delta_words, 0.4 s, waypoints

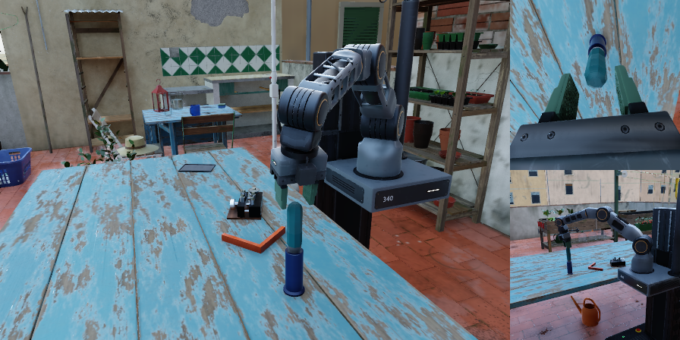R 73 290 672, -5 98 19, 96 -1 28, 48. Base. Camera 1277, -1 32 95, 100 3 0

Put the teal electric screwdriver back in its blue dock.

R up 18 tipaway 0 B500500500
